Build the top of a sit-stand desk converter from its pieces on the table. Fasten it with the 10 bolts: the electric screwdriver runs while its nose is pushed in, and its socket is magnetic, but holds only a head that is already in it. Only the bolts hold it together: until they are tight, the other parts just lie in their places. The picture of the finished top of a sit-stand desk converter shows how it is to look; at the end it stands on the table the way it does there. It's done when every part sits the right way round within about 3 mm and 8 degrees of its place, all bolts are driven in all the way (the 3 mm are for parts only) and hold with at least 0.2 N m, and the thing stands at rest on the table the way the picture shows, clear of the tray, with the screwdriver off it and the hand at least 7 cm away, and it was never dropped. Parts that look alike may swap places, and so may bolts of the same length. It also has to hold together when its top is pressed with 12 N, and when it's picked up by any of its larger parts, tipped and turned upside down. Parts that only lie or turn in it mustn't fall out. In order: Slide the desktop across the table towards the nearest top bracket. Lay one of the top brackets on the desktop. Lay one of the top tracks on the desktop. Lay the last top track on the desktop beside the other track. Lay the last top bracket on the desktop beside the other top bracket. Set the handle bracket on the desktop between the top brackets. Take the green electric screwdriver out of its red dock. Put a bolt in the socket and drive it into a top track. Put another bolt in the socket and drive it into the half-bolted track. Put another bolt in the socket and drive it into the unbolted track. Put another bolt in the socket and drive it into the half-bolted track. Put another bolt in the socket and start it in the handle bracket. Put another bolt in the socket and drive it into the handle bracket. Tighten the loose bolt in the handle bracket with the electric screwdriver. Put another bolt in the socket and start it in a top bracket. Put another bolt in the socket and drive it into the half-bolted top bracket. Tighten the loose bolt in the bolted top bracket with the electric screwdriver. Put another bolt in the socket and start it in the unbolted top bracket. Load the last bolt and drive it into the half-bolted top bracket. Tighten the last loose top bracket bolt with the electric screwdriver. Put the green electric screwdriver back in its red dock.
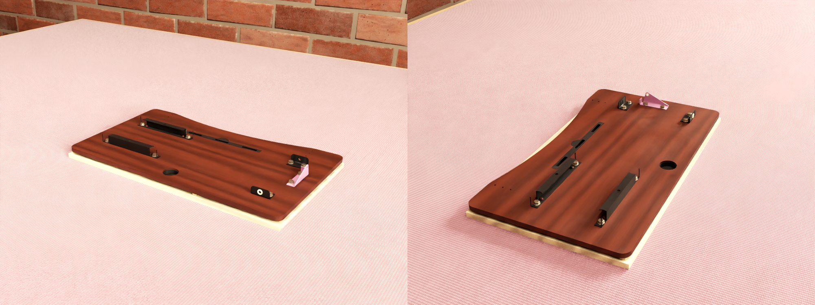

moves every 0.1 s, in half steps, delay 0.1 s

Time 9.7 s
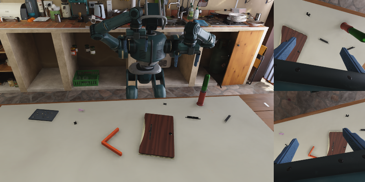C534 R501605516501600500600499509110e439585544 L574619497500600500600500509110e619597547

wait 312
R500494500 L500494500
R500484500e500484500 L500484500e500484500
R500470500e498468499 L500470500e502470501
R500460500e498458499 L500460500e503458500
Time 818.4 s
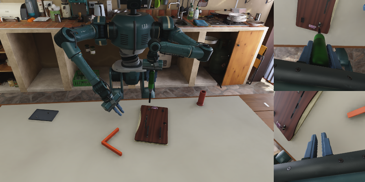C534 R476681460549587503430542442012e407575482 L524640488500600500401500512033e597599500

R394506507531560515500
R393504509528560516500
R393502509528560516500
R396502507527562514500
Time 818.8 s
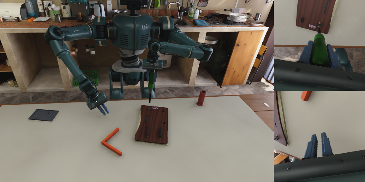C534 R455682461542591503411542481012e395576489 L524640488500600500401500512033e597599500

R398502505525562516500
R399504503523562516500
R401504500521562515500
R401502500521564515500e454520553
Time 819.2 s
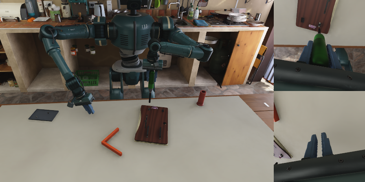C534 R433682462533594502410531530012e382577501 L524640488500600500401500512033e597599500

R401500500519564514500e454526560
R399500503517564515500e459526560
R397502502515564513500e466528557
R395504498514566515500e475526548 Le500494500
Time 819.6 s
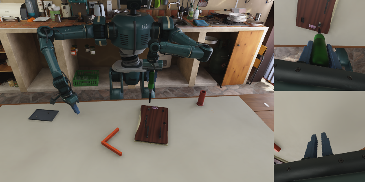C534 R409682463524597501437515576012e371583516 L524640488500600500401500512033e597599500

R394508500514566515500e478526544
R393508504512564514500
R396504507509564514500e486516537
R396496507508566513500 Le502492501
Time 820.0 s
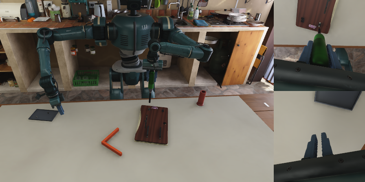C534 R386684463514599501479502598012e367588525 L524640488500600500401500512033e597600500

R399500506505566514500e492504521
R402502503505566514500
R402502503505566514500
R402500498501562513503
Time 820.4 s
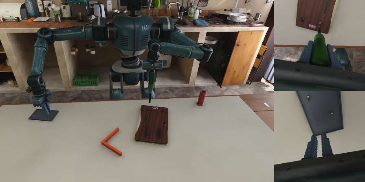C534 R368684464507600500522498597012e366588528 L524640488500600500401500512033e597600500

R423518501500548510500
R448534500500532507496
R473538500499516504500
R492532501
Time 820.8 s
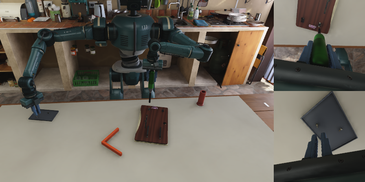C534 R353688465500600500552500585010e367590526 L524640488500600500401500512033e597600500

R499518502500500500500
R500506500
hold
hold
hold
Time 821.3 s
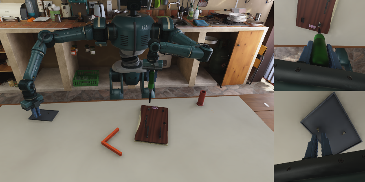C534 R353691465500600499553500585010e368591523 L524640488500600500401500512033e597600500

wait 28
R499500502500502500500
R495500504500504500500
R491502506500506500500
R490502507500506500500
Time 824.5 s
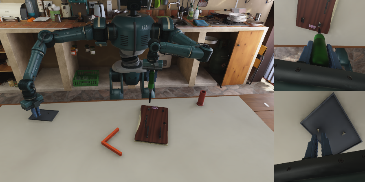C534 R352691465500600500554500584010e368591523 L524640488500600500401500512033e597600500

R490504507500506500500e497508508
R491504506500506500500
R491504506500506500500
R492500504500506500500
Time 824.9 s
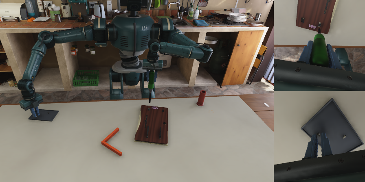C534 R350692467500600500558500581010e367592525 L524640488500600500401500512033e597600500

R493502507500506500500
R494504505500506500500
R494506505500506500500
R496508502
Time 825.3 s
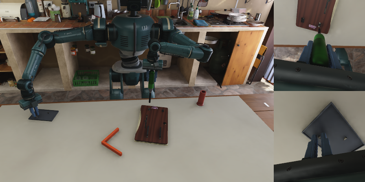C534 R348693468500600500562500579010e367592525 L524640488500600500401500512033e597600500

R499512502
R500512500
R500510500
R498508499
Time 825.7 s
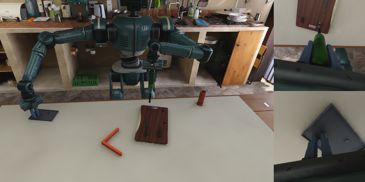C534 R348695468500600500562500578010e367593524 L524640488500600500401500512033e597600500

R498506499
R500500500
hold
hold
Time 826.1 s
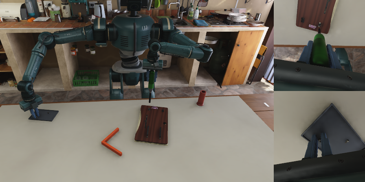C534 R348696468500600500562500578010e368594524 L524640488500600500401500512033e597600500

hold
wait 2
R498500499500500500497
R498498499500500500506
R498498499500500500506
